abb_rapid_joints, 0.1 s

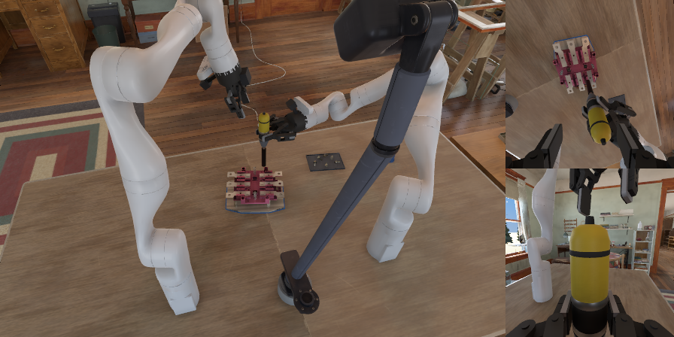R joints -33 65 -56 107 -50 56 137, 420 -26 282, -26 97 0, 97 26 0, 35. L joints 16 13 -16 76 -11 82 -95, 420 50 408, 0 -29 -96, 90 -41 13, 62. Camera -408 223 989, 68 -17 -71, -25 -97 -1
T_ROB_R: MoveAbsJ [-33.2,65.2,-56.4,106.8,-49.6,55.9,136.6], vmax, fine, tool0;
T_ROB_R: g_MoveTo 35.1;
T_ROB_L: MoveAbsJ [15.8,13.5,-16.0,75.6,-10.9,82.5,-95.1], vmax, fine, tool0;
T_ROB_L: g_MoveTo 62.0;

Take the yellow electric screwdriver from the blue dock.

T_ROB_R: MoveAbsJ [-33.2,65.1,-56.4,106.8,-49.6,55.9,136.6], vmax, fine, tool0;
T_ROB_R: g_MoveTo 0.4;
T_ROB_L: MoveAbsJ [25.1,16.0,-11.6,70.1,-6.6,86.4,-107.3], vmax, fine, tool0;
